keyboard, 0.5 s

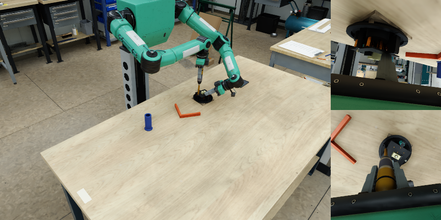R 221 764 1429, 0 100 -2, 31 2 95, 31. L 275 896 1421, -80 57 19, -23 -1 -97, 0. Base. Camera 960, 0 59 81, 100 0 0

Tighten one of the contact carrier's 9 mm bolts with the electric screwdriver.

R> f2 x10
